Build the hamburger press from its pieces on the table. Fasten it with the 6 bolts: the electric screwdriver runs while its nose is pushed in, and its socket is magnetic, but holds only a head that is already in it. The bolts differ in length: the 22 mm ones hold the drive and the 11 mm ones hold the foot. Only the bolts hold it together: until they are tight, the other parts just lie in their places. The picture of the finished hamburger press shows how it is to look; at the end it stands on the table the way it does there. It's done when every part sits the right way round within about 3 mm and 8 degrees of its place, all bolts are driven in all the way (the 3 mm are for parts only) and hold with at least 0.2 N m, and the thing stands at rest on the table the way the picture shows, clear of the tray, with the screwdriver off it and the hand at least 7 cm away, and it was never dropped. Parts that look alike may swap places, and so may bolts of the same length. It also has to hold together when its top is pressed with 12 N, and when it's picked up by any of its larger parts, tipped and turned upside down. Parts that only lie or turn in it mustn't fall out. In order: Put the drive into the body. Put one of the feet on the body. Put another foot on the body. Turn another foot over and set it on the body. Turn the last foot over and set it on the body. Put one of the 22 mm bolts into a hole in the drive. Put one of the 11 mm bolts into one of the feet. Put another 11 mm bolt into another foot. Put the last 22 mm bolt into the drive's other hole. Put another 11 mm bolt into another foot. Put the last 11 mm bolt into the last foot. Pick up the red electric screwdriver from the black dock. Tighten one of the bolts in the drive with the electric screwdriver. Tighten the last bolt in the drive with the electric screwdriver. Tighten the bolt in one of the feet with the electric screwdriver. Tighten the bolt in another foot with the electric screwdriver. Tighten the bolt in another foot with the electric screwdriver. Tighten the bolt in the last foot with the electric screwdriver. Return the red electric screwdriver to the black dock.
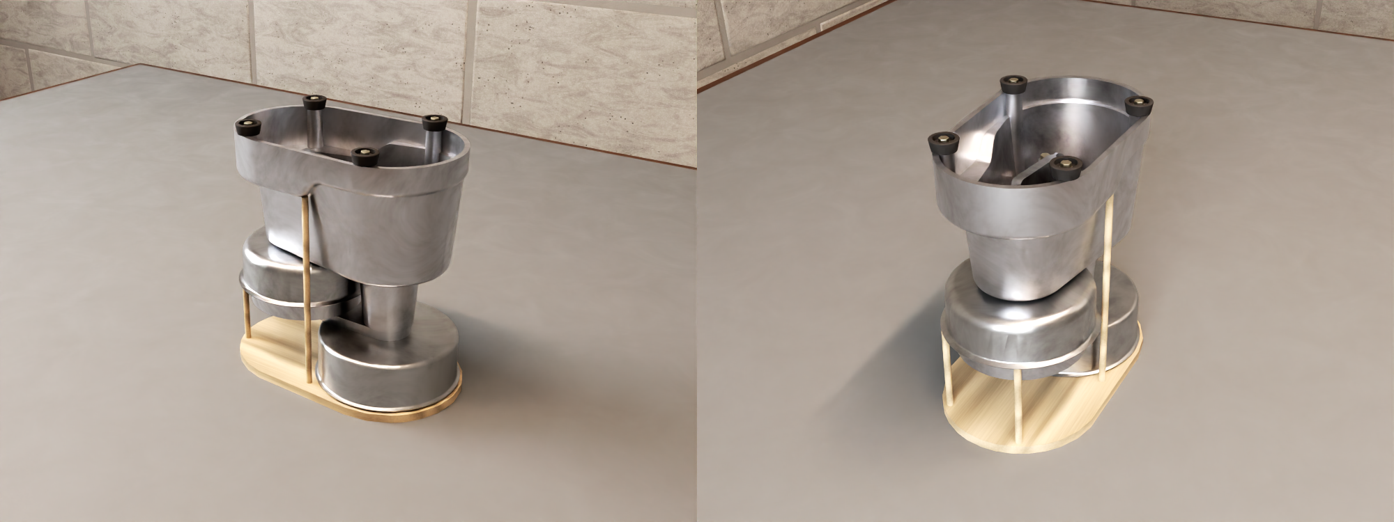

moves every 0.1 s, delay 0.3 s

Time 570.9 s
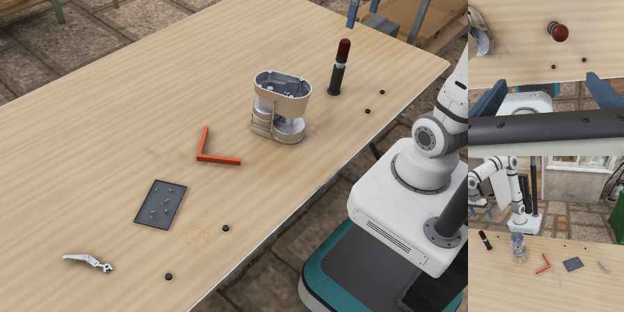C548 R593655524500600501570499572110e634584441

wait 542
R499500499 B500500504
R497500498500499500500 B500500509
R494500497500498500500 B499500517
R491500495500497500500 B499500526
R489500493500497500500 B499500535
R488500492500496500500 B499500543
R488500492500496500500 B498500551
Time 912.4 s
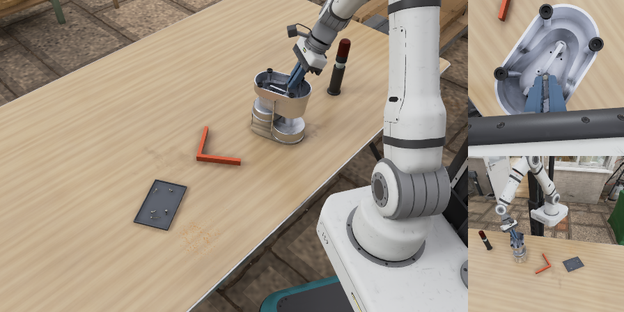C548 R542689491459591491477499597006e575572429

hold
R500501500
hold
hold
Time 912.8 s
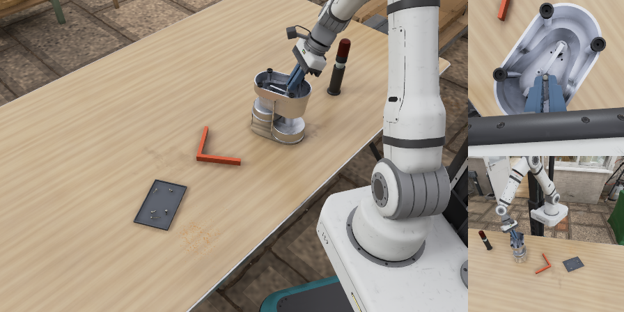C548 R542690491459591491477499597006e575572429

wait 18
R500501500
R500502500
R500503500
R500503500
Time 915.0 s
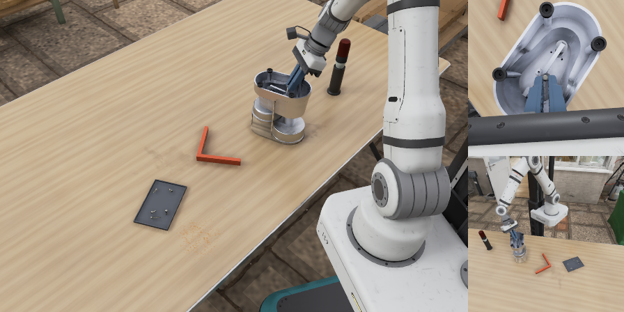C548 R542690491459591491477499597006e575572429

R500504500
R500504500
R500504500
R500503500
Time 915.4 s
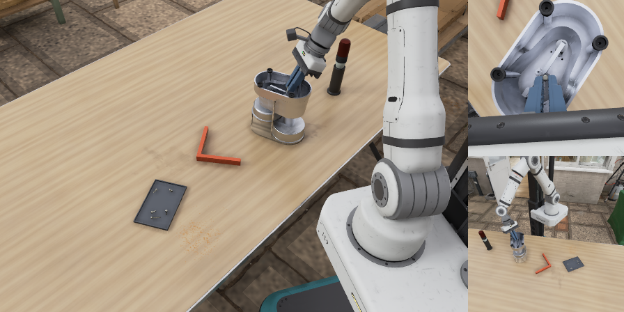C548 R542692491459591491477499597006e575573430

hold
R500501500
hold
hold
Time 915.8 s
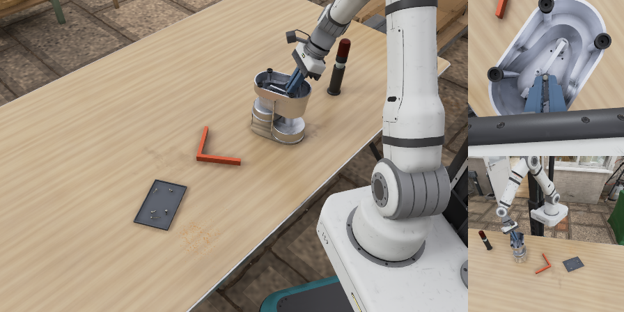C548 R542693491459591491477499597006e575574431

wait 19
R500500500499500500504
hold
hold
hold
hold
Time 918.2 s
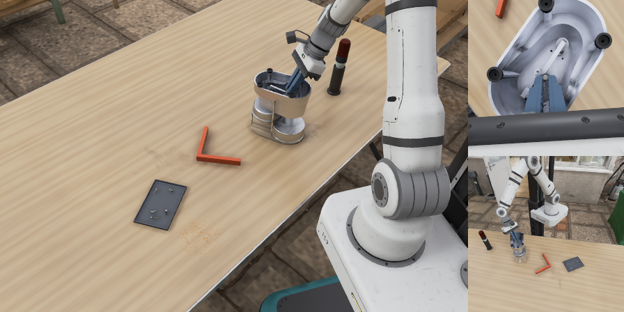C548 R542693491459591491477500597006e575574431

hold
hold
hold
hold
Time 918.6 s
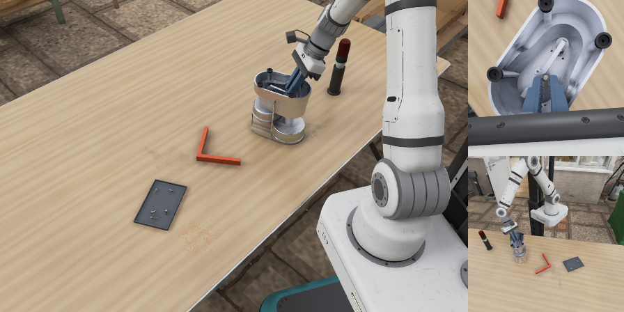C548 R542694491459591490477500597010e575574432

hold
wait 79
R500498499
R500495499
R500489500
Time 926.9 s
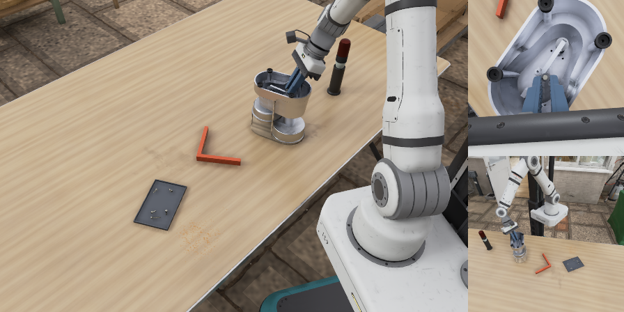C548 R542694491459591490477500597010e575574432

R499482500
R499476499499502499500
R499474498498504497500
R496478494495508492500
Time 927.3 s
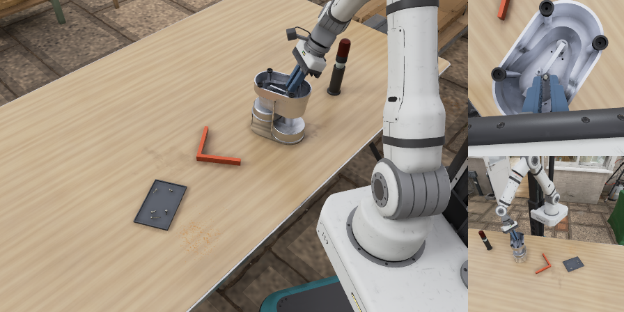C548 R542690491459591490477500597010e575573430

R491483490491512487500
R482489482488515484500
R475494474488517483500
R469498468488517484500
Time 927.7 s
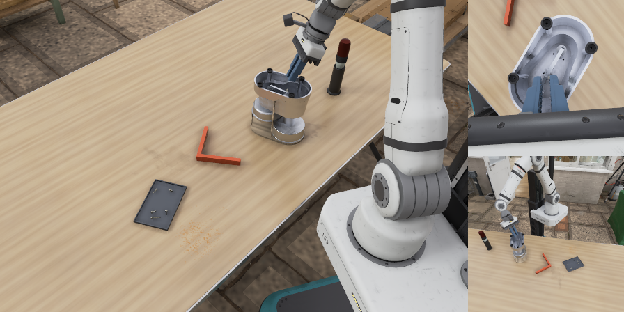C548 R542681489464593490484505599010e574569424

R466501465488516485500
R464504464489515486500
R464505463490514487500
R465506462491513487500
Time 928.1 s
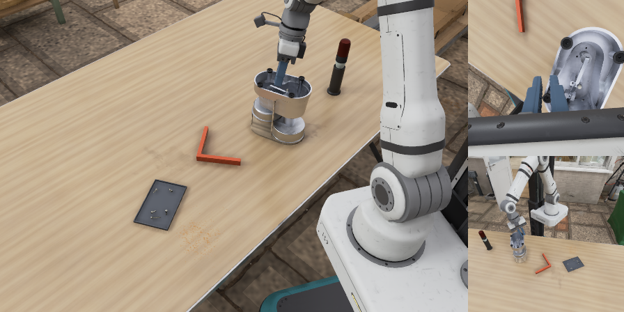C548 R532678479482596480510522597010e566567419

R464508463491513488500
R462510464491512489500
R462512465491512489500
R462513465491511490500
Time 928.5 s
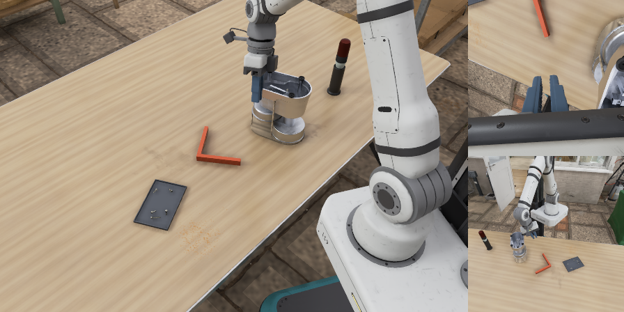C548 R515681462498595467538531587010e556569418

R463514464492511490500
R464515464492512490500
R465516464491512489500
R466518466491511489500
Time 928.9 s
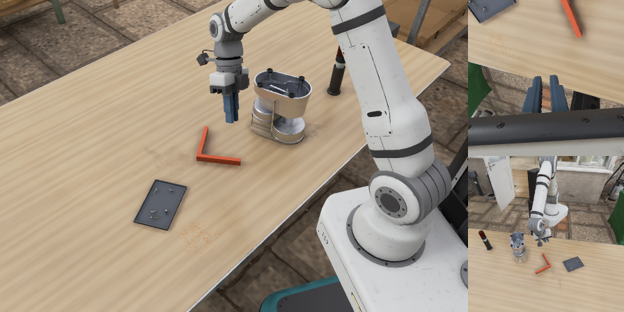C548 R498686447506589455557533575010e543574418

R465520467491511489500
R465521467491512489500
R466522468491513489500
R468524469491514488500
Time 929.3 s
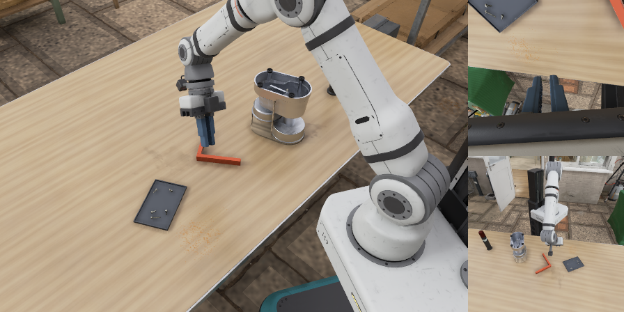C548 R485692433512583445572531562010e530583418

R469527470490515487500
R471531473489516486500
R474535477488517485500
R479537484489516485500
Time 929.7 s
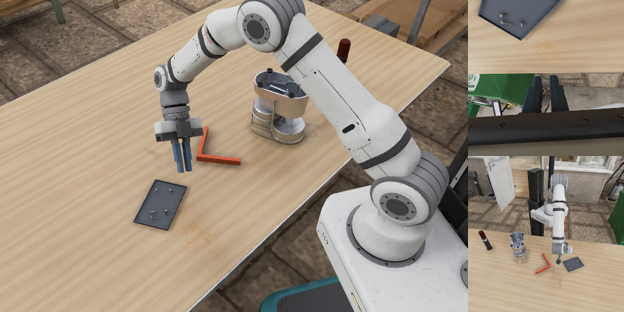C548 R471702419514573433587523543010e517595419

R486537490490514487500
R492530495493510492500
R497519499496506496500
R499508500
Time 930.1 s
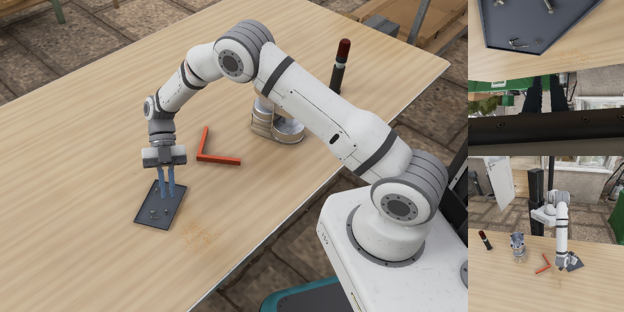C548 R460716409512558419598507519010e506614422

R501503500
hold
hold
hold
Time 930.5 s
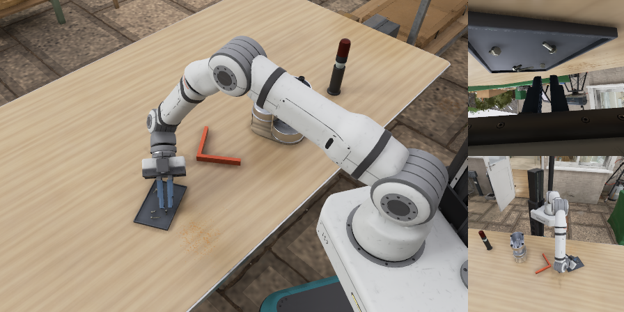C548 R458725408509551414600499510010e503625424

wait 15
R500500500
R499502500
R499504500500501500500
R498505500
R498505501
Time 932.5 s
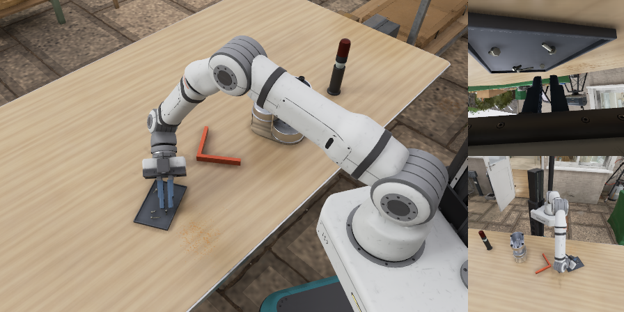C548 R458726408508551415600500510010e503625424

R499505500500501500500
R500505500
R500504500
R500503500
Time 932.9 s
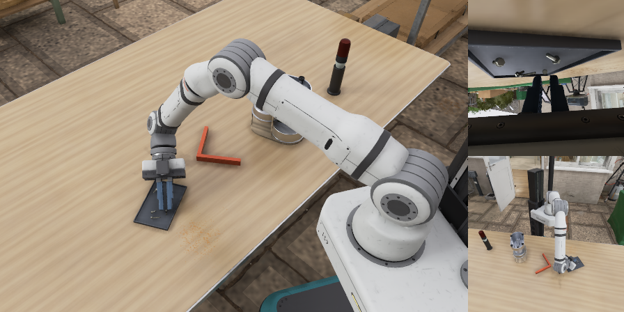C548 R457728408507551414600500509010e503627424

R500502500
R500502500
hold
R500502500
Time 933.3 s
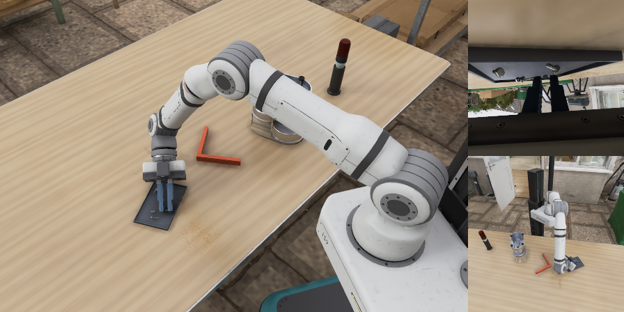C548 R457729408507551414600500508010e502628425

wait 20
R500501500
R500500500
hold
R500500500500500500497
R500500500500500500508
hold
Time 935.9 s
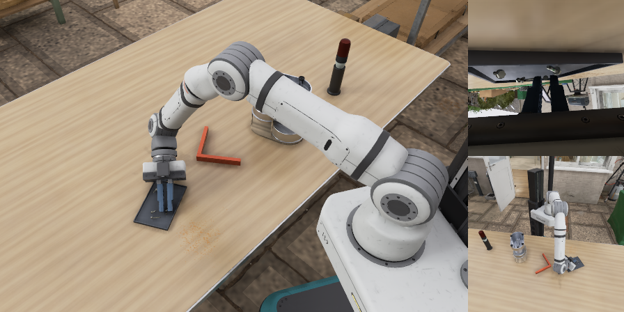C548 R457730408507551414600500508010e502628425

R500500500500500500497
R500500500500500500497
hold
hold
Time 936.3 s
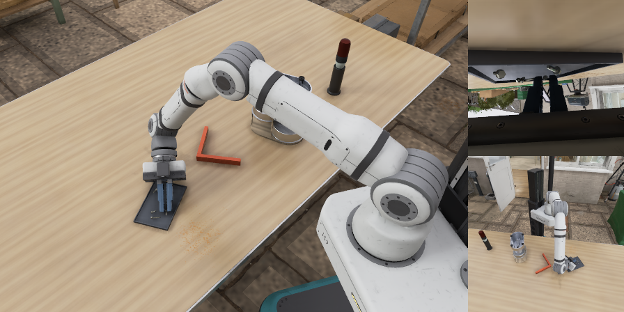C548 R457730408507551414600500508008e502628425

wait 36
R500499500
R500495500
R501489500502499500500
R503477502507497501500
R506466504513496502500
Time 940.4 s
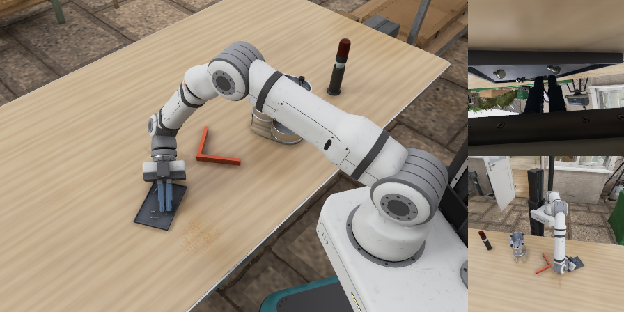C548 R457729408507551414600500508006e502628425

R511459512518496502500
R516457520520496503500
R520460527520498503500
R524464530519500503500
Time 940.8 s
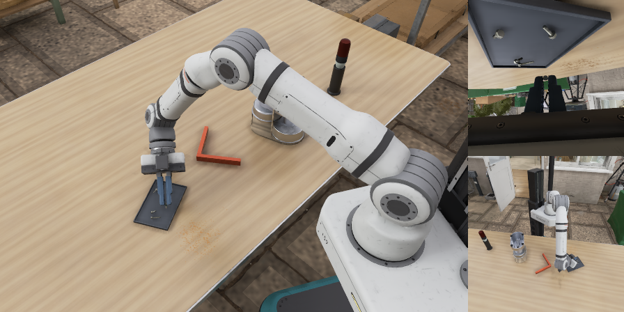C548 R458721409509559420599500511006e505617422

R526468532518501502500
R528470535518502502500
R530473536517502502500
R532475538516503502500
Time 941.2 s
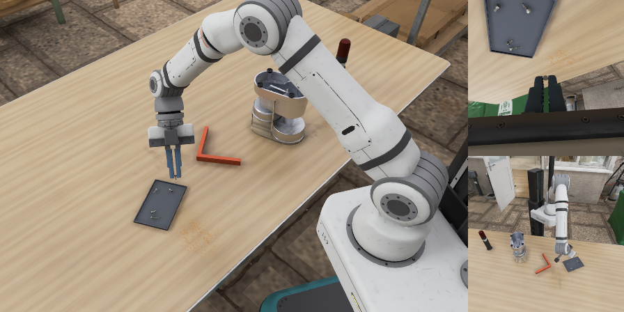C548 R466704419507580440599501514006e517593416

R532478539516504502500
R532480539516504502500
R533481540515504502500
R533482541515504501500
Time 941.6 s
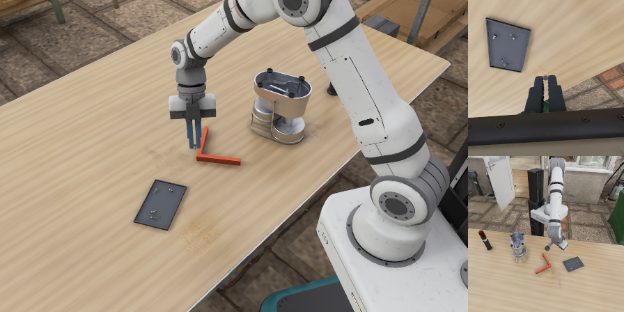C548 R479692435502592462599502510006e532577412

R533484542515504501500
R532485543516504501500
R531487543516504500500
R531490543516503500500
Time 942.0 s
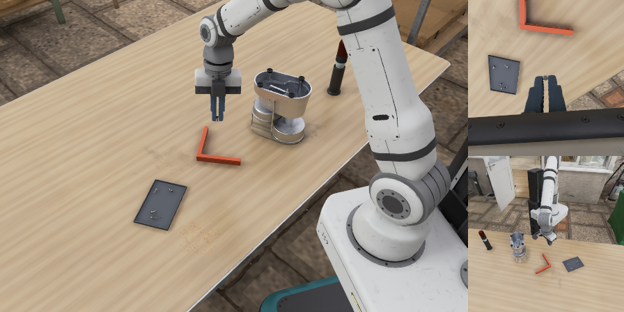C548 R493683452497599483600504505006e546569409

R533494543516501499500
R535498542517499499500
R530506537517497498500
R523512528515495498500
